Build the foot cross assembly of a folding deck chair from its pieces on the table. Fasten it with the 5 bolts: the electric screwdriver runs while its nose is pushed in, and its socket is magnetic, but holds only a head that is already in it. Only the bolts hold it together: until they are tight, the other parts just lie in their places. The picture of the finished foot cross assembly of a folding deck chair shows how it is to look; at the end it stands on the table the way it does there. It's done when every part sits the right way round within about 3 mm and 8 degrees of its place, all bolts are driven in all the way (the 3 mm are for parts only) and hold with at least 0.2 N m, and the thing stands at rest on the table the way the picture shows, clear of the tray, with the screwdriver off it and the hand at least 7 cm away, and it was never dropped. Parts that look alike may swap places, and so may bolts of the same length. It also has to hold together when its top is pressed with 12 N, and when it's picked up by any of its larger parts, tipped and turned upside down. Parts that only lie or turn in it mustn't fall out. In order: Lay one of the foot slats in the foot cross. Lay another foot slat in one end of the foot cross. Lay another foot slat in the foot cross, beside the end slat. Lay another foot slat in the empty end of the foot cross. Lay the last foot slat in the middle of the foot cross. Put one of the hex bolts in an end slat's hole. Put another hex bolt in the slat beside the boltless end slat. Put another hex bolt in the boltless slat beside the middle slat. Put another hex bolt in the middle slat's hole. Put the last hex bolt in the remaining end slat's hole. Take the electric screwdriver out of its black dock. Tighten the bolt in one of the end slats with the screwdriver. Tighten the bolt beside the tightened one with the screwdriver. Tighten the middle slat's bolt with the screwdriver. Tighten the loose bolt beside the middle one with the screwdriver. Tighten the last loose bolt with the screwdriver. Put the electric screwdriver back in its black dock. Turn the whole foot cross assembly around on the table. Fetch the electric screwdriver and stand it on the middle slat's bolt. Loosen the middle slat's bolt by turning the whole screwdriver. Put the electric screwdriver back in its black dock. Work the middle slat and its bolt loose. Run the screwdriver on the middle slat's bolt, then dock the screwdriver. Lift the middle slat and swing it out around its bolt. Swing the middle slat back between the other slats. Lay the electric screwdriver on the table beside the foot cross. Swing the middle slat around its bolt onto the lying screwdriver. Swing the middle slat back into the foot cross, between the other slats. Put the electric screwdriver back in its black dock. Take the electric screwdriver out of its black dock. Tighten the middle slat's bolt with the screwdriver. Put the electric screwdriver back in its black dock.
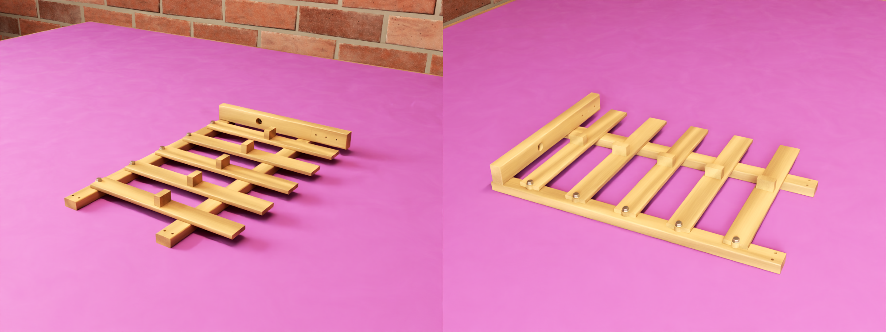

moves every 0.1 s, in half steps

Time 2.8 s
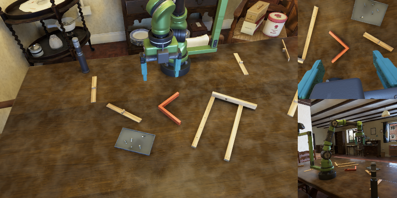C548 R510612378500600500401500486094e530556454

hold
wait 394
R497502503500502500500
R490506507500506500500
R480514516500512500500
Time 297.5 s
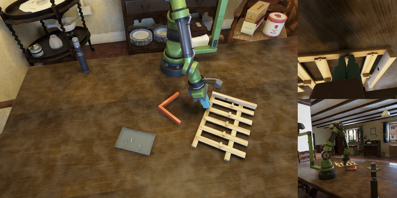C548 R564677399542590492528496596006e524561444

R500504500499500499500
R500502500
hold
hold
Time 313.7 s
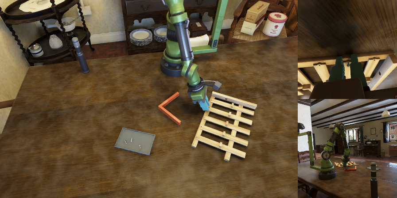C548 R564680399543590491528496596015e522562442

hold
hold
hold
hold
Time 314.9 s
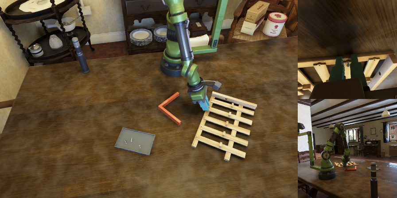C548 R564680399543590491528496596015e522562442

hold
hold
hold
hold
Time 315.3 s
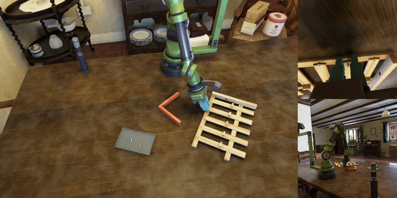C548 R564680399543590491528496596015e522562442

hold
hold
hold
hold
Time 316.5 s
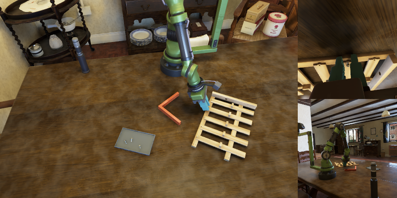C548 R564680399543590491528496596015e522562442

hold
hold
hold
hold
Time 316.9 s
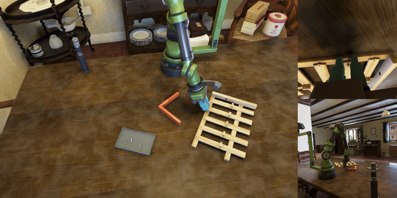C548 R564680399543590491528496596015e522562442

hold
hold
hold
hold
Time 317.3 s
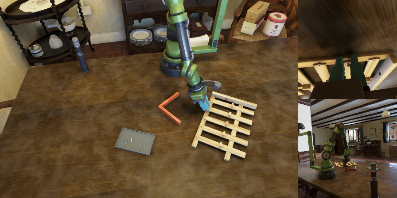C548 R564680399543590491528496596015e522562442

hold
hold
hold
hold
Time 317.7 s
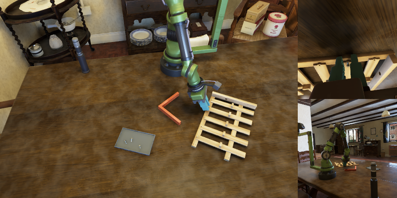C548 R564680399543590491528496596015e522562442

hold
hold
hold
hold
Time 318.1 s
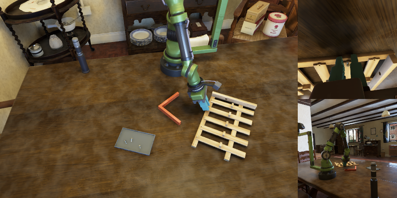C548 R564680399543590491528496596015e522562442

hold
hold
hold
hold
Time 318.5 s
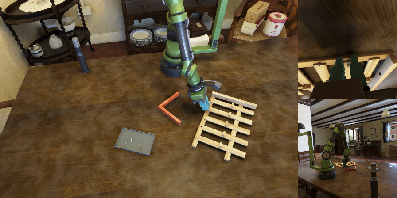C548 R564680399543590491528496596015e522562442

hold
hold
hold
hold
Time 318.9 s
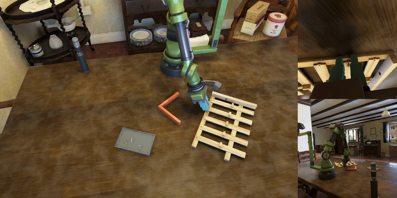C548 R564680399543590491528496596015e522562442

hold
hold
hold
hold
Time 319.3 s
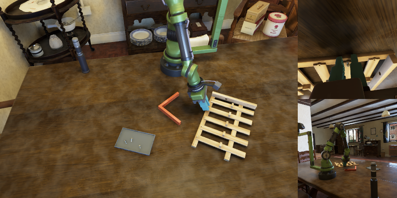C548 R564680399543590491528496596015e522562442

hold
hold
hold
hold
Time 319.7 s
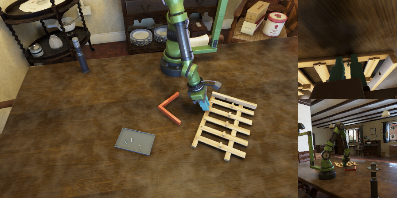C548 R564680399543590491528496596015e522562442

hold
hold
hold
hold
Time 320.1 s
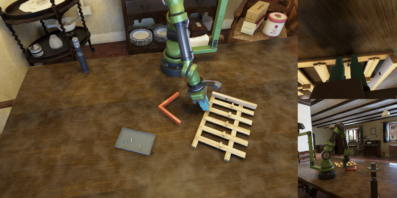C548 R564680399543590491528496596015e522562442

hold
hold
hold
R500496500
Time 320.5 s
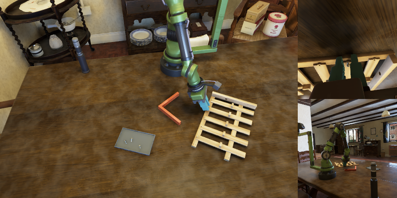C548 R564680399543590491528496596015e522562442

R500490500
R490476495501502499500
R479460489499506496500
R461456479496512493500
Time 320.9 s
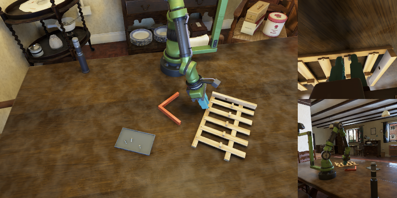C548 R562674398544589490530496595015e523560447

R439462470495516488500
R421476462493520487500
R411488457492524486500
R407498456491524484500
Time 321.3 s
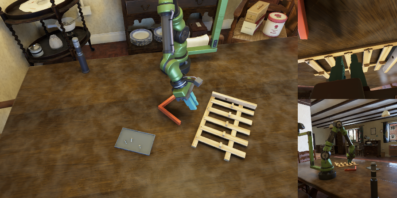C548 R546668390550584478544497590015e516560451

R405504454489524483500e455520484
R405504454488524484500e471520478
R404502453488524487500e474520475
R402500457488526487500e470524479
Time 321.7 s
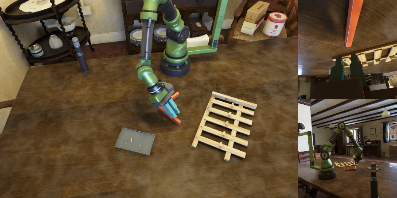C548 R524669379554575462559498580015e508564447

R402500460488526487500e468524480
R402500460486526488500e468528478
R404502458486526488500e467532476
R405504457485526490500e467536473
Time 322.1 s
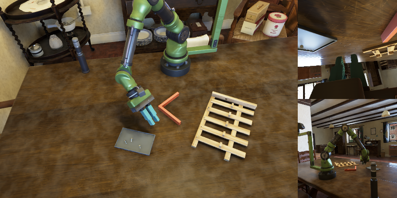C548 R503669370552565444574499567015e500571442

R401506455485524490500
R405514457485524490500e464548470
R411524460486524491500
R430530466489518494500e476550468
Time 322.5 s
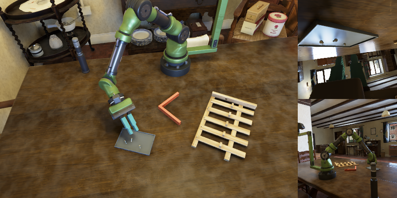C548 R482672361545554429585499553015e492581436

R451534477492514497500
R475532485494508500500
R490528495497504500500
R499518499
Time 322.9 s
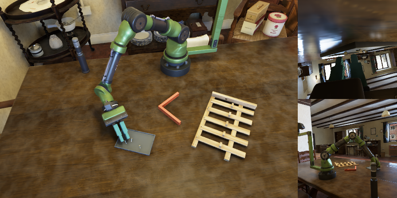C548 R475679358541550424588500547015e488589432

R501510499
R501506499
hold
hold
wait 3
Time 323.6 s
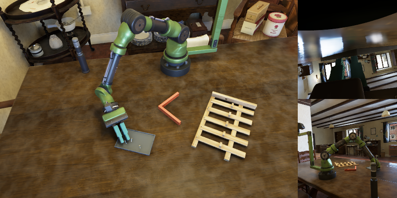C548 R475680357541550423588500547015e487590431

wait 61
R501504501500500500485
hold
hold
hold
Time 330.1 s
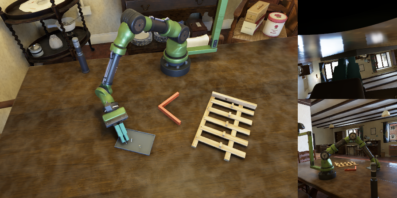C548 R475680357541549423588500547006e487590431

hold
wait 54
R501498501503500500500
R501492501
R508476500504502502500
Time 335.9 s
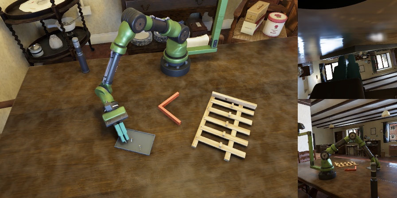C548 R475679358541551424588500547006e488589432

R515464502507506504500
R527462502512510508500
R539472504519514509500
R551484502525518509500
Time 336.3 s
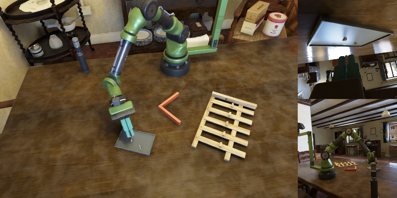C548 R482672358530561427592500539006e498578433

R555494503528520509500
R558500506528520509500
R558502509529520508500
R556502510531520507500
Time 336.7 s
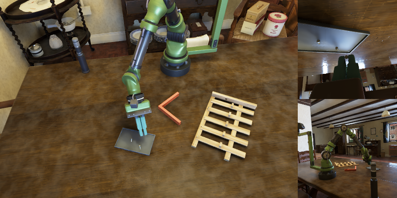C548 R495672360515578439597499524006e515569435

R556502513531522507500
R556502510530522505500
R556500508531522504500
R558498509531522501500
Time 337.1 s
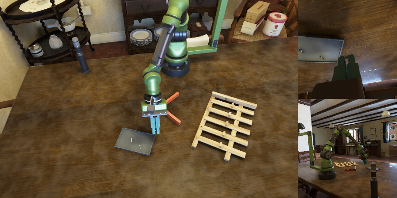C548 R507672362503590457600500508006e532566434

R560498512531522501500
R560498515531522501500
R562498516531522498500
R562498516530522497500
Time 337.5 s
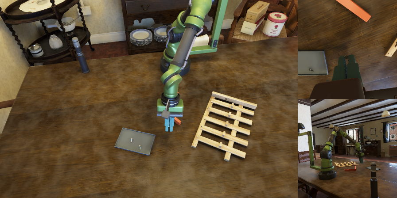C548 R519671365498597477600500493006e550568433

R562498513530522497500
R563498509531522495500
R563496509531522493500
R563496512530522491500
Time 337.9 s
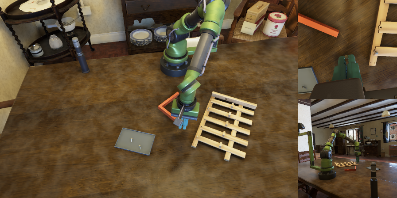C548 R534670368500600503597500474006e560574430

R565498514530520491500
R565500511529520490500
R562504508527520488500
R551514507523516489500
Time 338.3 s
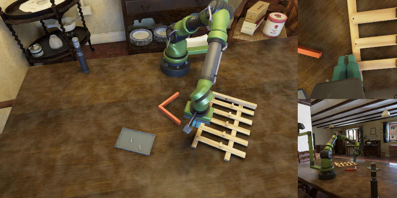C548 R548671370510597523592500460006e563581425

R539524507517514492500
R527526505510510493500
R514524503504504496500
R506518500
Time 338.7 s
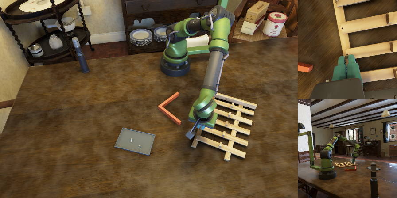C548 R553676371515595529589500455006e564586421

R501512499500500500500
R499506499
hold
R500500500
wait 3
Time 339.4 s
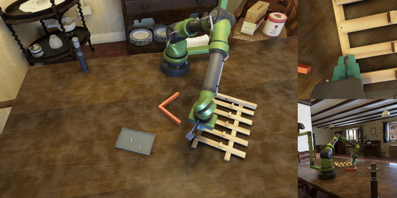C548 R553677371515595529589500455006e564586420

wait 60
R500502500
hold
R501504501
R501506501
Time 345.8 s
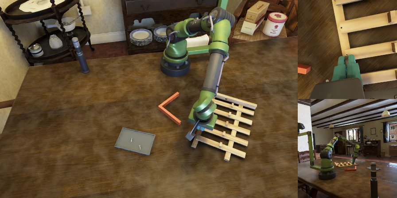C548 R553678371515595529589500455006e564587420

R500508500
R499508501
R499506501
hold
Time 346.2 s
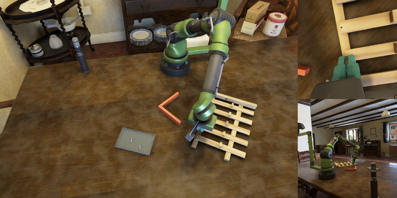C548 R553679371515595529589500455006e564587420

R500502500
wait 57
R500500500500500500514
R500500500500500500509
hold
hold
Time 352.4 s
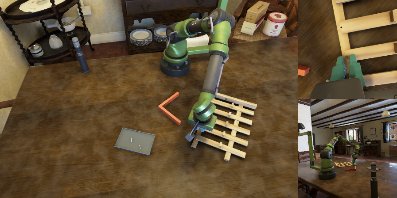C548 R553679371515595529589500455019e564587420

hold
hold
hold
hold
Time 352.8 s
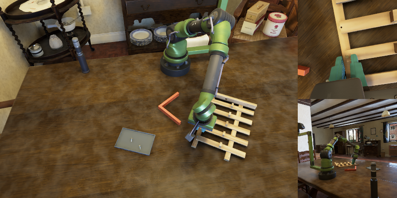C548 R553679371515595529589500455015e564587420

hold
hold
hold
hold
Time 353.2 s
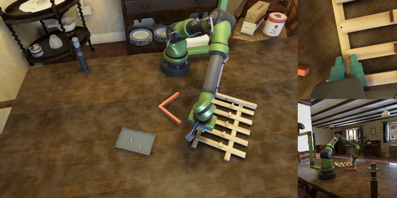C548 R553679371515595529589500455015e564587420

hold
hold
hold
hold
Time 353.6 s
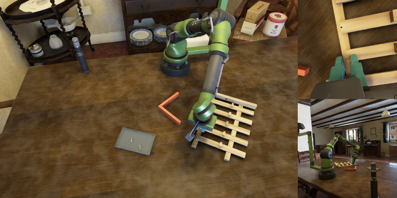C548 R553679371515595529589500455015e564587420

hold
hold
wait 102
R500496500
R497490500
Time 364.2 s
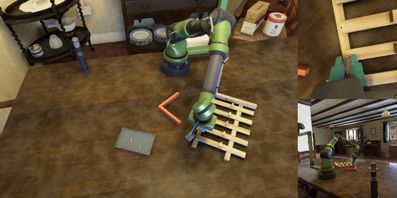C548 R553679371515595529589500455015e564587420

R493480498499498501500
R486470497493496504500
R478470494487494507500
R462480489481490509500
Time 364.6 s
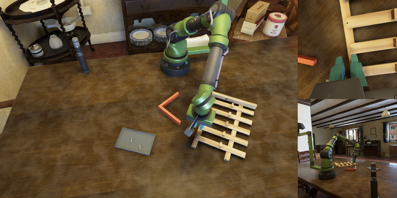C548 R549673370510597523591500459015e564583423

R451490486474486510500
R445498483470484512500
R443504482468482513500
R440504482467482512500
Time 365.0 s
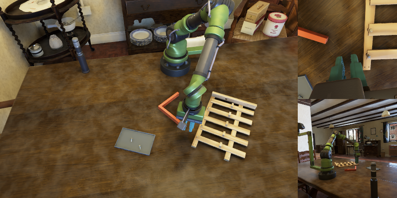C548 R536673366500600500596500471015e563578428

R441502481467484509500
R443500480467484509500
R444500481467482509500
R447500481467482506500
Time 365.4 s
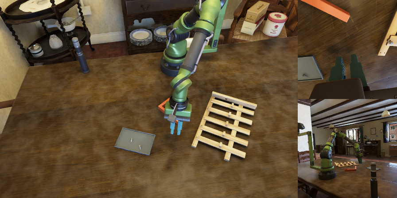C548 R524673362496597475599500483015e557572431

R447500481466482504500
R448500483465482503500
R452498484467484503500
R459496486473488503500e415486511
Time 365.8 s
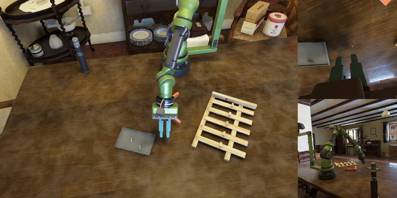C548 R513673358498588452600500496015e539566433

R464496487477488502500
R466498490479488501500e435500506
R465498489477488499500
R464500487476488498500
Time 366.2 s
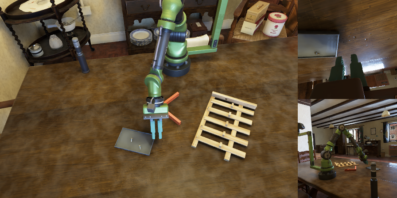C548 R505673356503578438600499504015e525566435

R458498484473486500500
R454498483469484499500
R452500484468484497500
R451504486469484496500
